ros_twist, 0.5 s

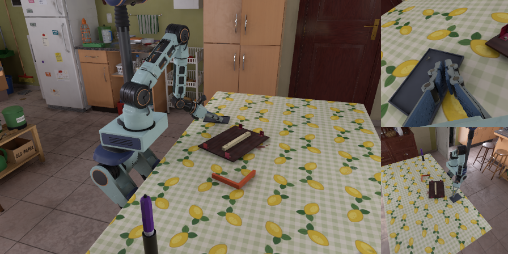R 298 439 24, 65 57 -50, 65 -76 0, 5. Base. Camera 677 -1083 726, -31 85 -43, 94 33 -3

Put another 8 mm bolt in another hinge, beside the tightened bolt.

twist: {linear: {x: 0.008, y: -0.040, z: 0.073}, angular: {x: -0.16, y: 0.21, z: 0.01}}
gripper: {position: 0.000}
cmd_vel: {linear: {x: 0.000, y: 0.000}, angular: {z: 0.000}}
